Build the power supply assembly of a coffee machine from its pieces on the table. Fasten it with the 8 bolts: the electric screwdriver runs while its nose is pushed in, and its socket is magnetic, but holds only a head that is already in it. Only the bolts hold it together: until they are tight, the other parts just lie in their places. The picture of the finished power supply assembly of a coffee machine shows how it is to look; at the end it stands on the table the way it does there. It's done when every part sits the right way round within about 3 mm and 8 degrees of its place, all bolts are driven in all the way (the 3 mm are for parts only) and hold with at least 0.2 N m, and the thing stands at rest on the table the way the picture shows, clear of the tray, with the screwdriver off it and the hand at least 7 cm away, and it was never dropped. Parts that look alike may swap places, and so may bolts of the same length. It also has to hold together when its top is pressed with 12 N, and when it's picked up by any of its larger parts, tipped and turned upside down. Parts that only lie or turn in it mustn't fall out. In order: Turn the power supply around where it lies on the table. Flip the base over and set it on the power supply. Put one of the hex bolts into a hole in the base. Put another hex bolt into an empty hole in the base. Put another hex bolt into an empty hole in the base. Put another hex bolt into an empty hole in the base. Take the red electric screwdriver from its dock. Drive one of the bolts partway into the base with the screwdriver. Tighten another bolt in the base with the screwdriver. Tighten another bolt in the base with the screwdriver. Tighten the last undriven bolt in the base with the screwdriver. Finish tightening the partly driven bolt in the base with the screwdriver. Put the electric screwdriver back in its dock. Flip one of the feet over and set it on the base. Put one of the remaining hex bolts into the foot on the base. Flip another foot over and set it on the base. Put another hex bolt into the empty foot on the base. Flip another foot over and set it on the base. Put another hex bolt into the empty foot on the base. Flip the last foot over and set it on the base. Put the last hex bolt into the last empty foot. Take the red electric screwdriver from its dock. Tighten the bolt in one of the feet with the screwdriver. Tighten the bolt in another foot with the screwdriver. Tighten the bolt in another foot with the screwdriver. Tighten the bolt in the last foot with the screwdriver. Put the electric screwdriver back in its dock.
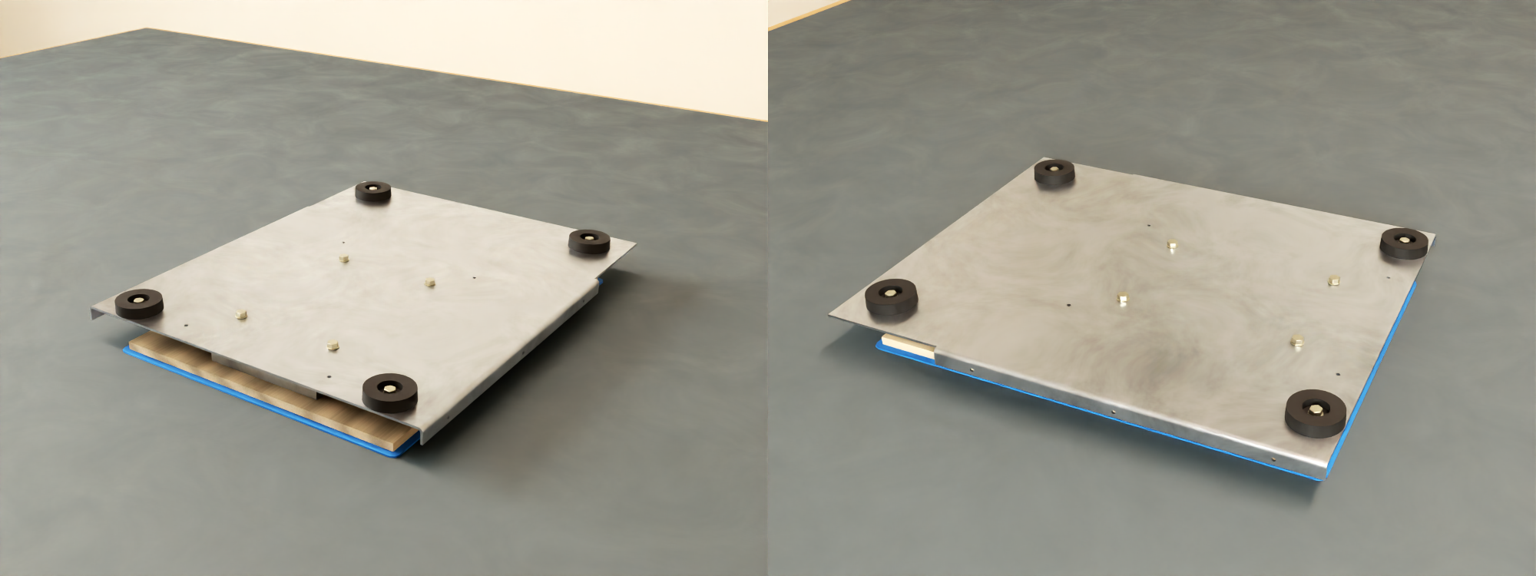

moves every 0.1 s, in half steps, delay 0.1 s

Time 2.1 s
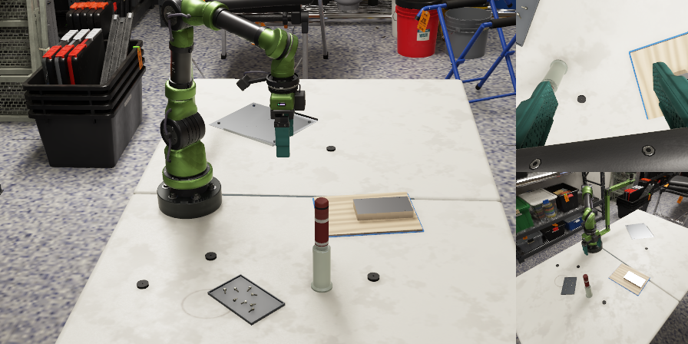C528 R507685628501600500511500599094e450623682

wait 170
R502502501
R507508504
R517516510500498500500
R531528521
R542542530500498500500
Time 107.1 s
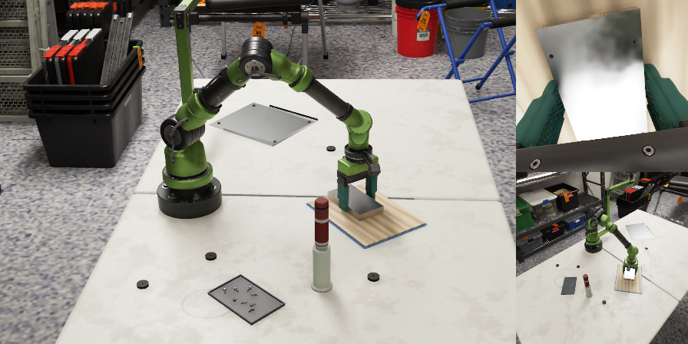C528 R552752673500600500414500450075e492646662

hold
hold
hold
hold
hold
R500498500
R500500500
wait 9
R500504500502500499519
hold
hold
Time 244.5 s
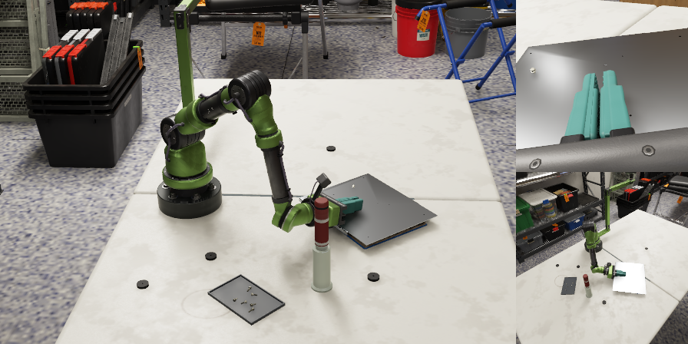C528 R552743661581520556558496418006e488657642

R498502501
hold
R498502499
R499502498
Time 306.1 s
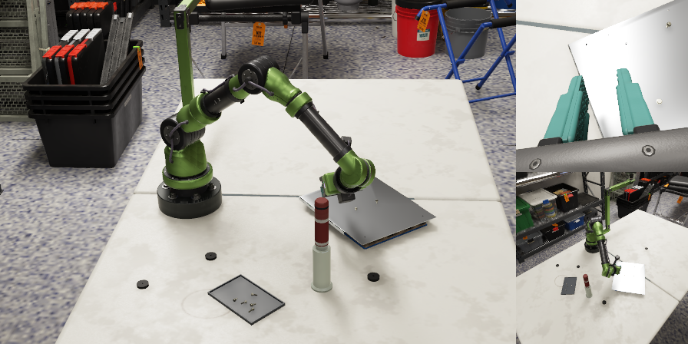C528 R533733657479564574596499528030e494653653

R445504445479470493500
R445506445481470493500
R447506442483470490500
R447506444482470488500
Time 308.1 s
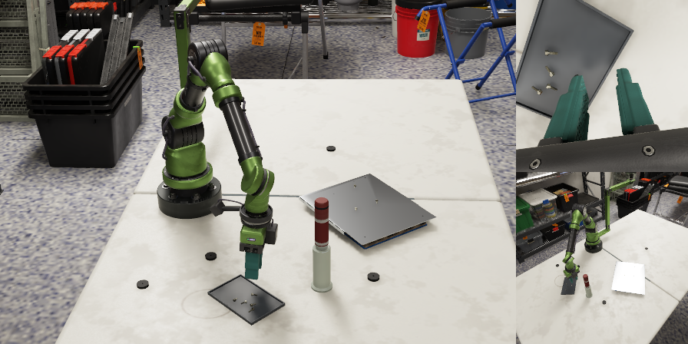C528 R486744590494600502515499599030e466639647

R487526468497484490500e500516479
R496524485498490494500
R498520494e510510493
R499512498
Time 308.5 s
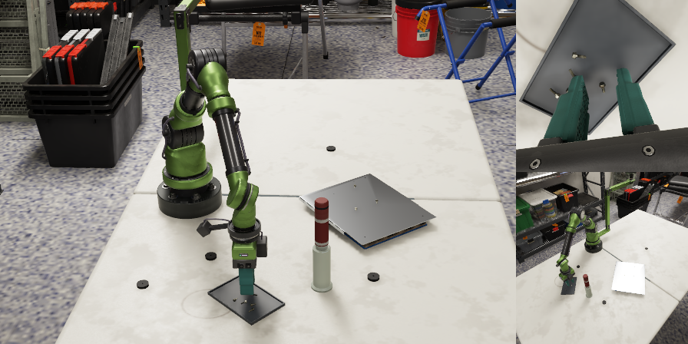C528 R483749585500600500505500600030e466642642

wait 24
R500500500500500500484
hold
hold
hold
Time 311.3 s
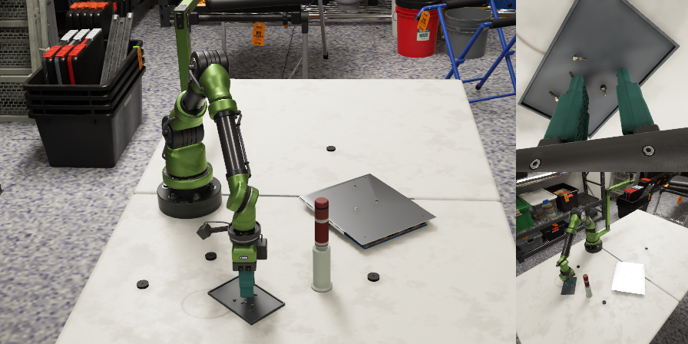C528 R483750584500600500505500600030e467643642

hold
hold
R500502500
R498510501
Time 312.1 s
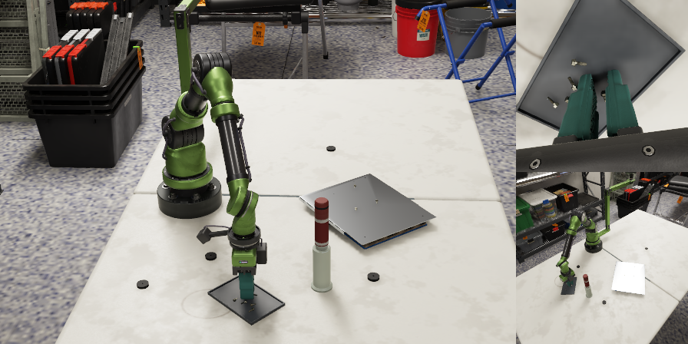C528 R483753584500600500505500600014e469644641

R500504500
R500502500
hold
R500500500500500500486
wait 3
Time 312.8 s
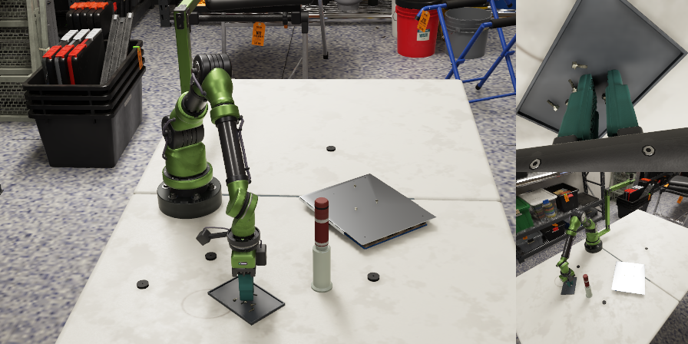C528 R483754584500600500505500600014e469645641

hold
hold
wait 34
R500494500
R500484500
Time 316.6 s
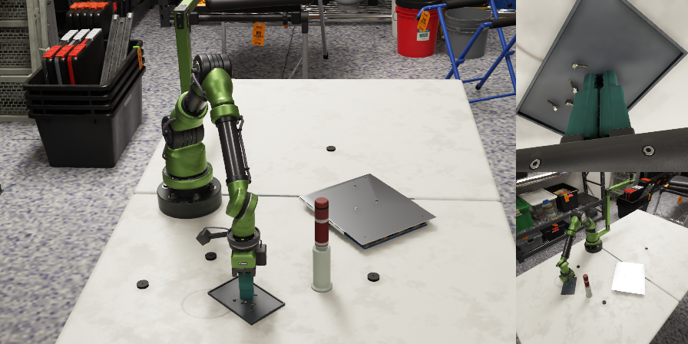C528 R483754584500600500505500600006e469645641

R502474508499498502500
R503468518500494506500
R504470536499488513500
R505480557499480519500
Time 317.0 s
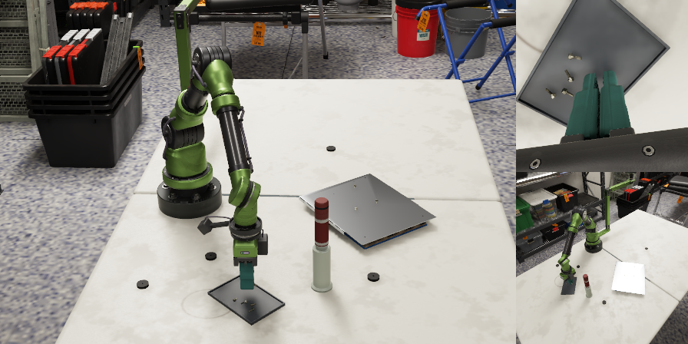C528 R483748587496600499502501600006e469642644

R509484570499476525500
R512482573499476525500
R515480575497476526500
R517478574495476526500
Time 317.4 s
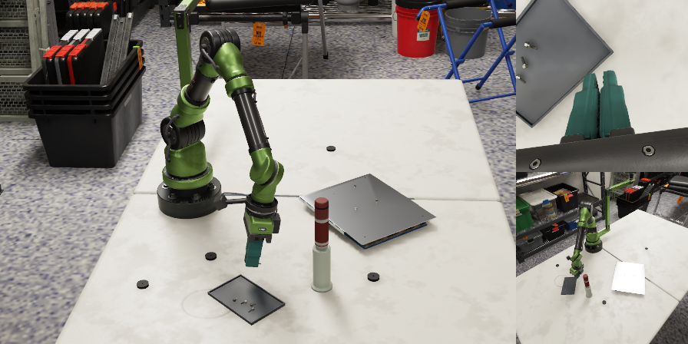C528 R486744602479598496484501599006e473636656

R514478571494476524500
R511482568492476523500e512486557
R514486567492476523500
R520486563490476525500
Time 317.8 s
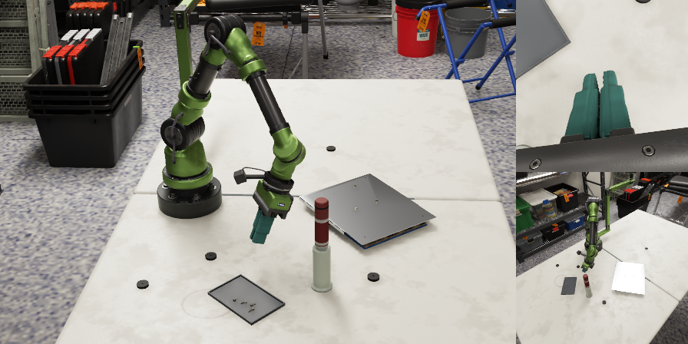C528 R489739618463592485465501594006e475632669

R527486561490476524500
R534488561487476522500
R541492559487476520500
R545500556487476520500
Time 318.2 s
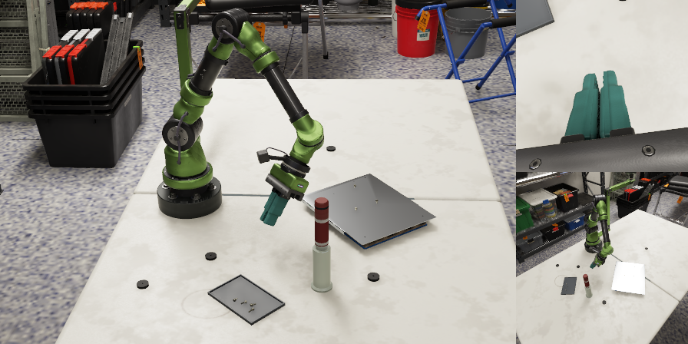C528 R495736632452582469448501585006e479632679

R546502554485474521500
R549498555483474519500
R549498557482476517500
R545500558482476517500
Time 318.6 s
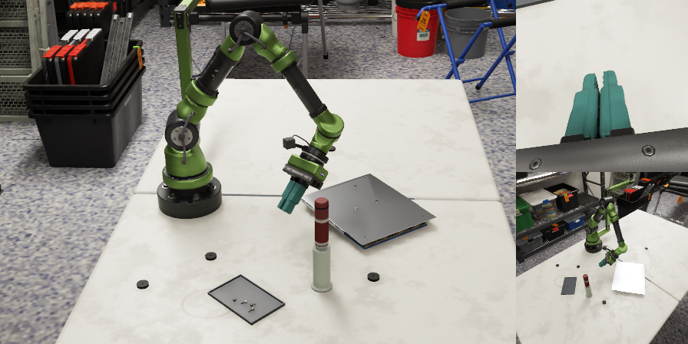C528 R506736645448569450432502573006e487636688

R547498556481476516500
R549494551481476516500
R549494551481474514500
R548492553478474512500
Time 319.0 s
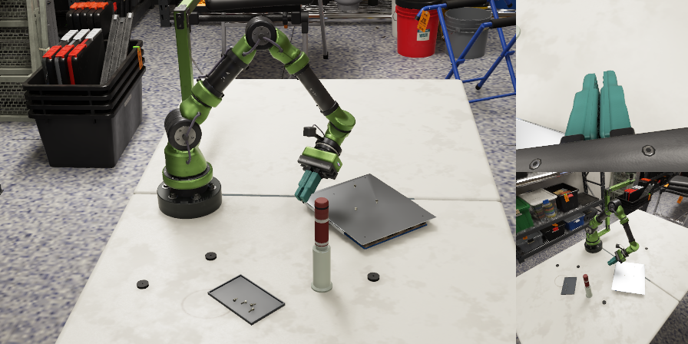C528 R517735657451554431419502559006e495643699

R549492555478476512500
R551494556478476512500
R553500556476474511500
R551508556475474509500
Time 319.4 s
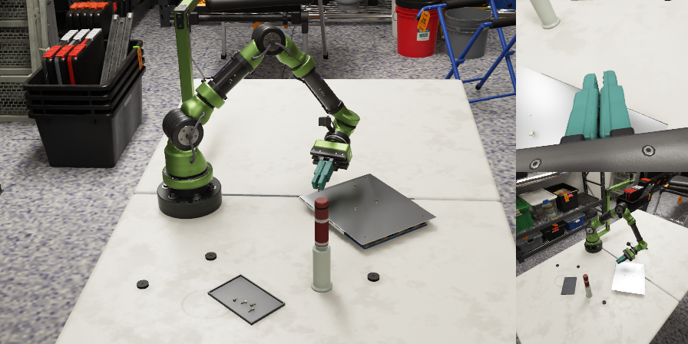C528 R528734669462537415409502542006e500652712

R543510550479478506500
R537510542483482505500
R525516528488488503500
R510526514494494502500
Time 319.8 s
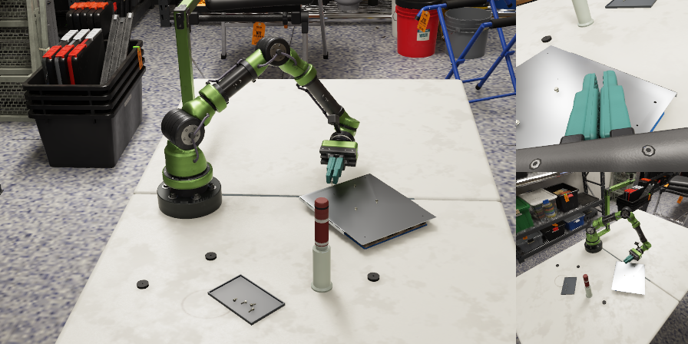C528 R537736679474522406404502527006e502664724

R503526503
R502518499
R501512498
R499508498
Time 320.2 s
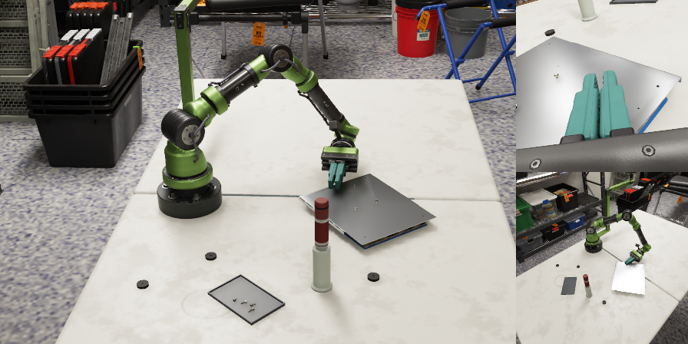C528 R538741680476520405403502525006e504669726

hold
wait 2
R502500499
hold
R500500500
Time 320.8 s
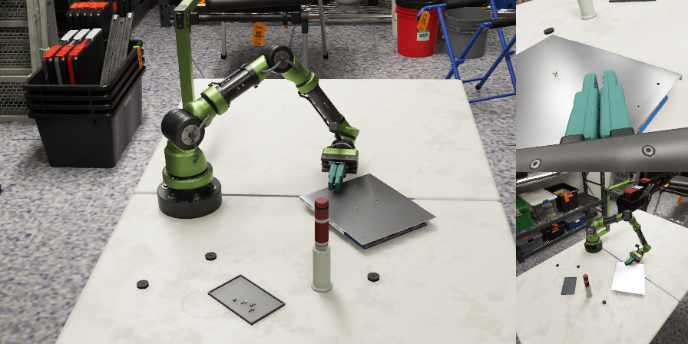C528 R538742680476520405403502525006e504670726

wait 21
R500502500
R499504498
R499504498
R500504500
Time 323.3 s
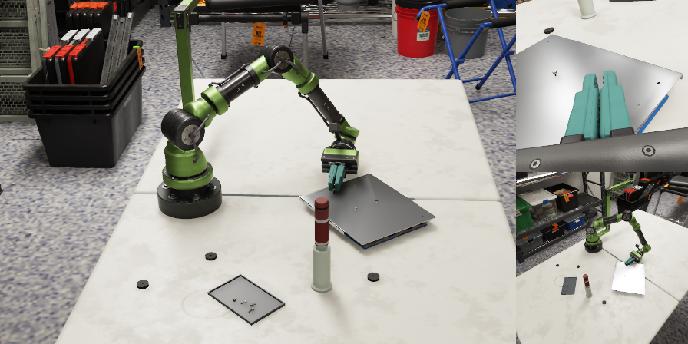C528 R538742680476520405403503525006e504670726

hold
hold
R501504502
hold
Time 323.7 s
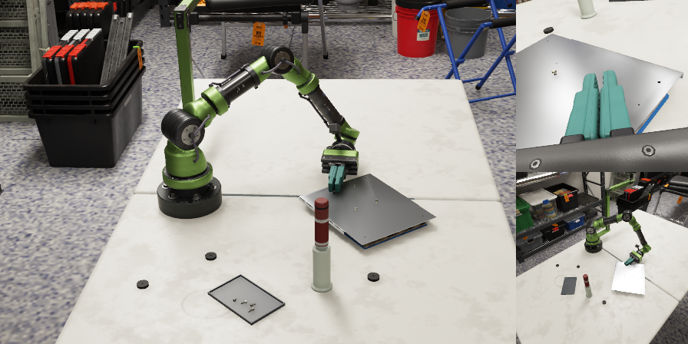C528 R538743680476520405403503525006e505670726

R499504502
R498504501502498499500
hold
R498504499
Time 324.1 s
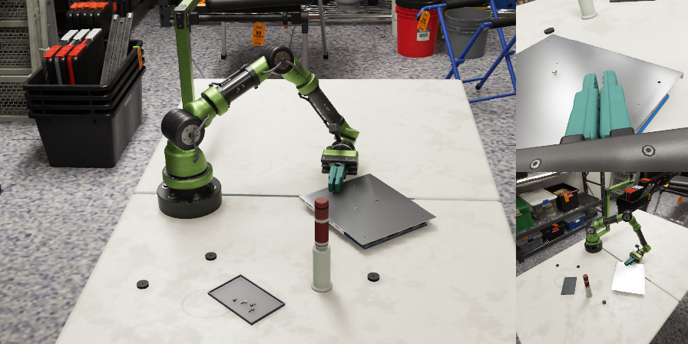C528 R538743680476520405403503525006e504670726

hold
hold
R500504500
hold
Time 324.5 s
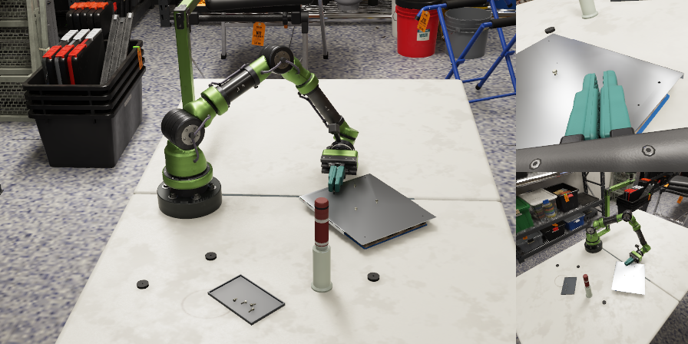C528 R538743680477520405403503524006e504670726

R501504502
hold
hold
R499504502
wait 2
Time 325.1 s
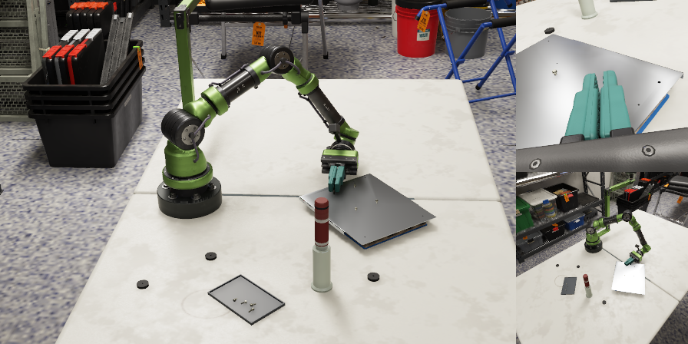C528 R538743680476519405403503525006e504670726

hold
hold
R498506501
hold
hold
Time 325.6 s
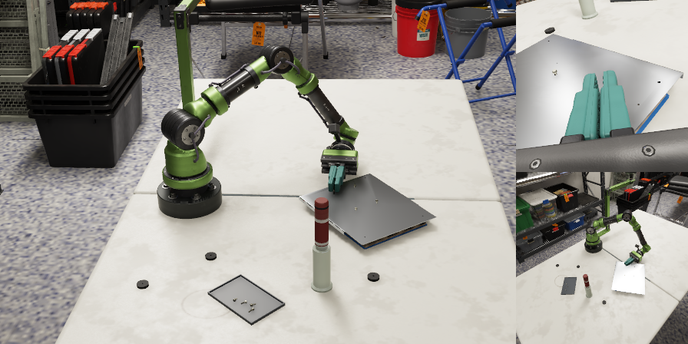C528 R538743680476519405403503525006e504670727

hold
hold
hold
hold
hold
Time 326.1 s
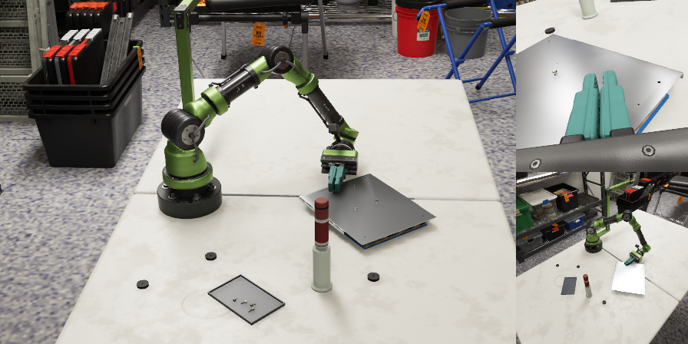C528 R538743680476519405403503525006e504670727

hold
hold
hold
hold
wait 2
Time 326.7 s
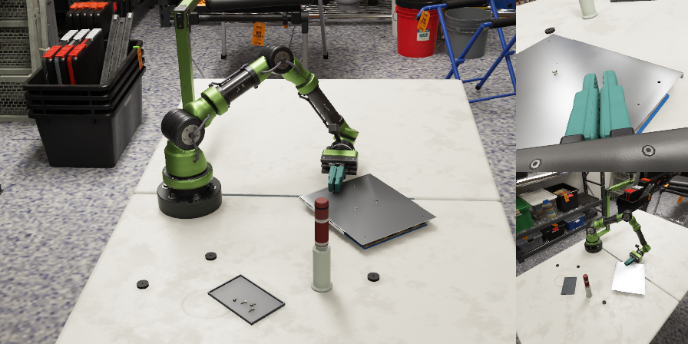C528 R538743680476519405403503525006e504670727

hold
hold
hold
hold
hold
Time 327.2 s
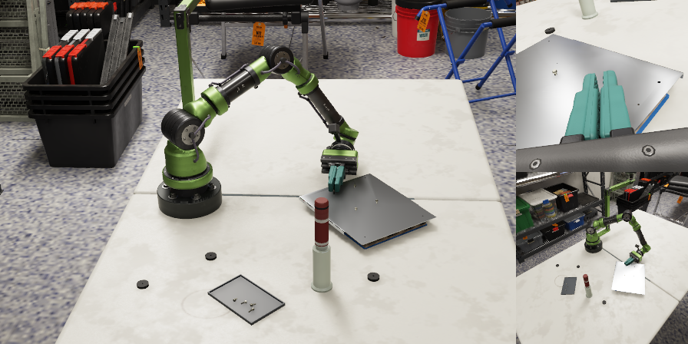C528 R538743680476519405403503525006e504670727

hold
hold
hold
hold
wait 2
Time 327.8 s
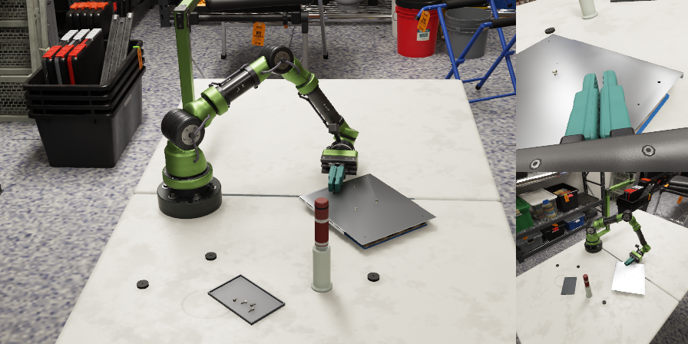C528 R538743680476519405403503525006e504670727

hold
hold
hold
hold
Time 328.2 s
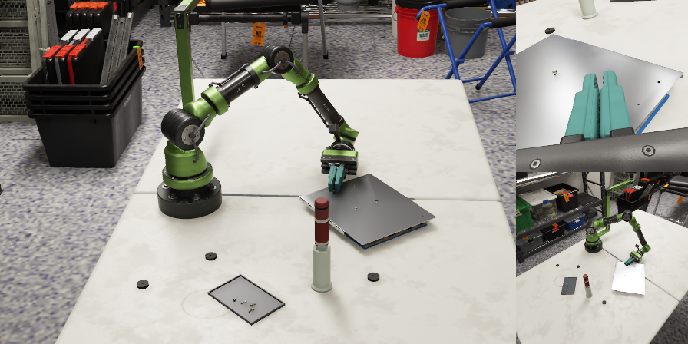C528 R538743680476519405403503525006e504670727

hold
hold
hold
hold
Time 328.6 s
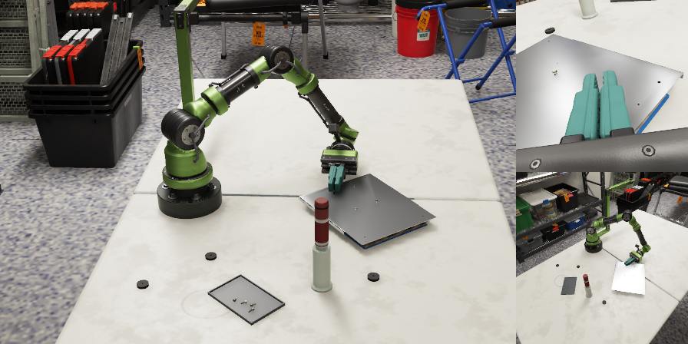C528 R538743680476519405403503525006e504670727

hold
R498502501
R498500501
R500496500
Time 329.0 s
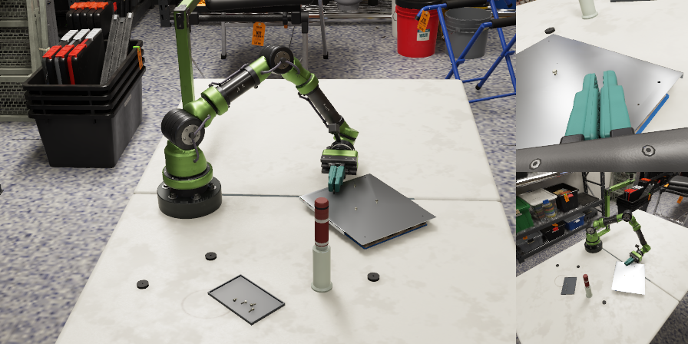C528 R538743680476520405403503525006e504670727

R500494500
hold
hold
hold
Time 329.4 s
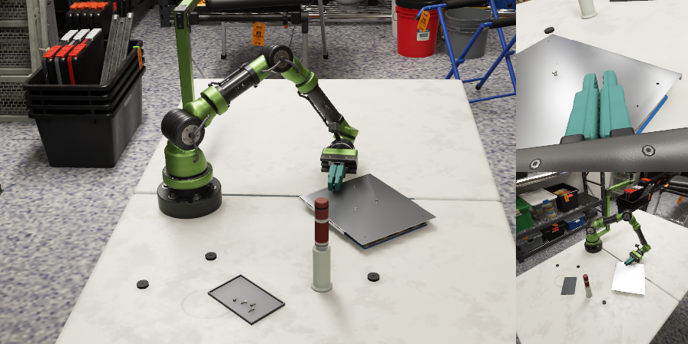C528 R538742680476520405403503525006e504669726

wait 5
R500502500
hold
R500504500
hold
R500502500
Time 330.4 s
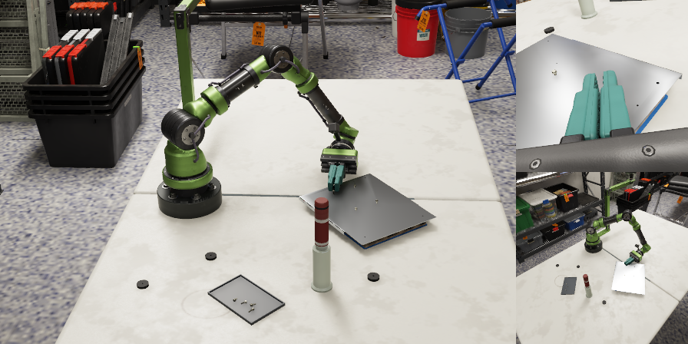C528 R538742680476520405403503525006e504670726

R500502500
R498502501
R498502499
hold
R497502497
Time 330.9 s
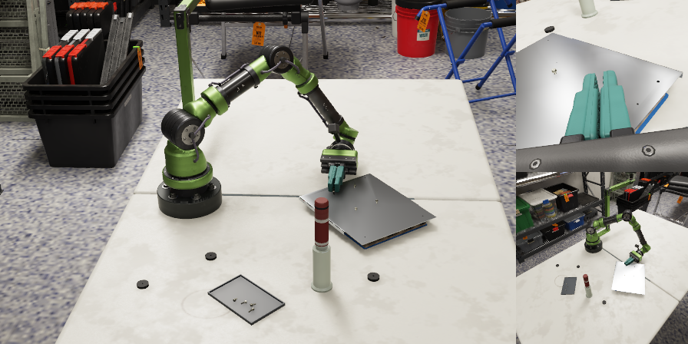C528 R538743680477520405403503524006e504670726

R499502496
R501502496
R503502497
hold
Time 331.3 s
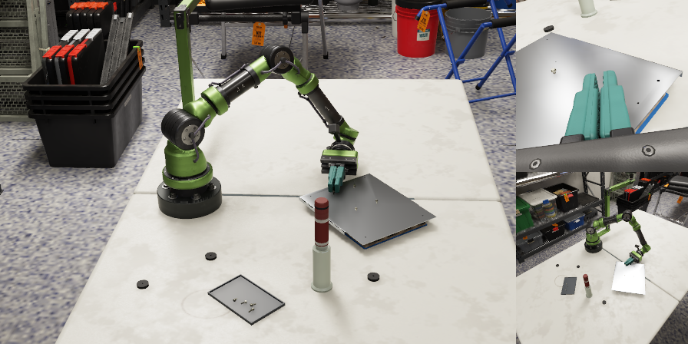C528 R538743680476520405403502525006e504670726

hold
R502498501
R503498503
hold
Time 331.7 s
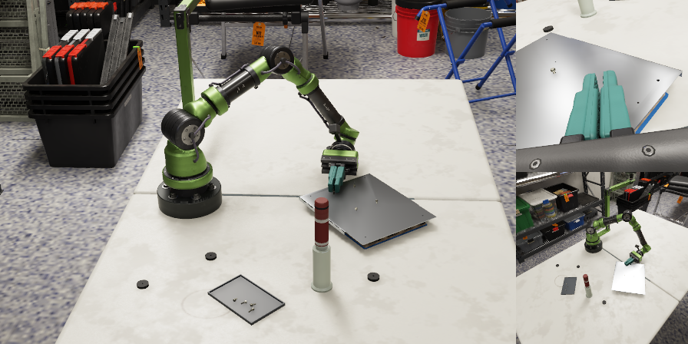C528 R538743680476520405403502525006e505670726

R499500502
hold
R496500501
hold
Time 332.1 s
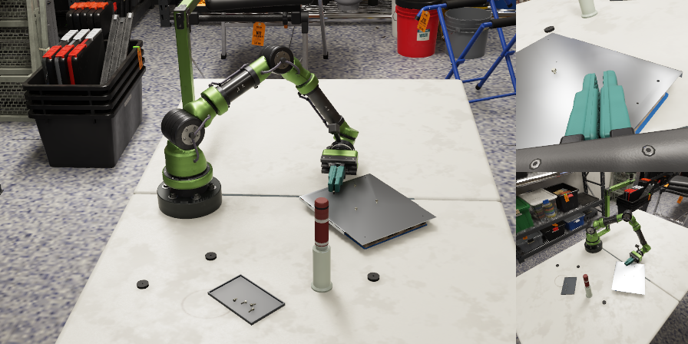C528 R538743680477520405403503524006e504670727

hold
R498502501
hold
R500500500
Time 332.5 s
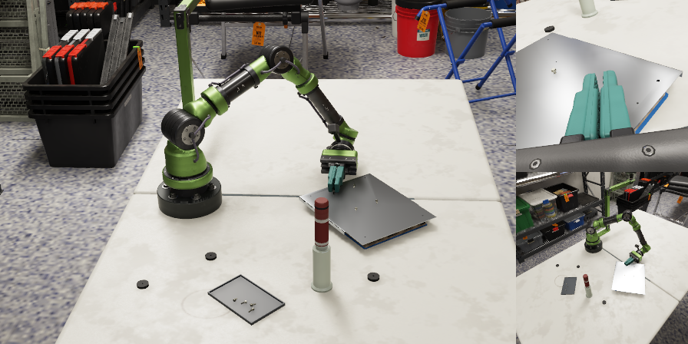C528 R538743680477520405403503524006e504670727

R502500499
hold
R500500500
hold
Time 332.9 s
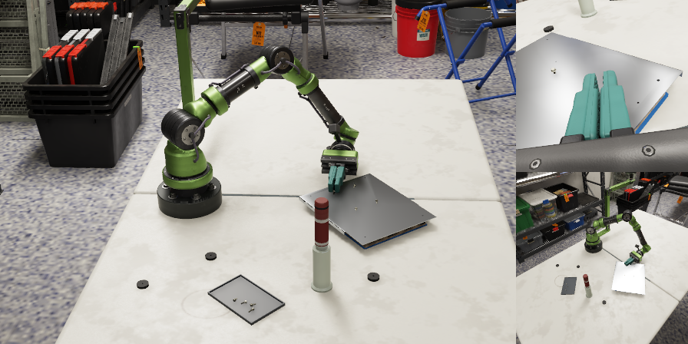C528 R538743680476520405403503525006e504670726

R500502500
hold
hold
hold
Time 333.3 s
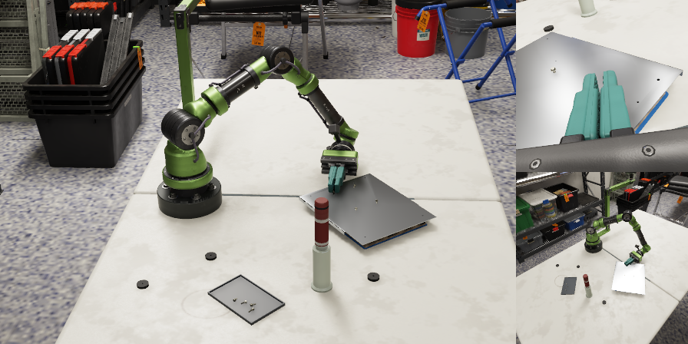C528 R538743680476520405403503525006e504670727

hold
hold
hold
hold
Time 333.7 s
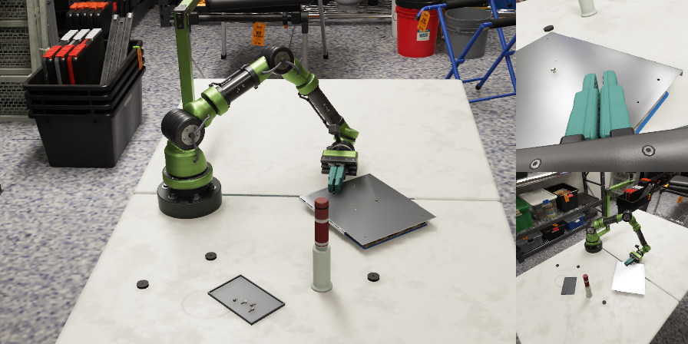C528 R538743680476520405403503525006e504670726

hold
hold
hold
hold
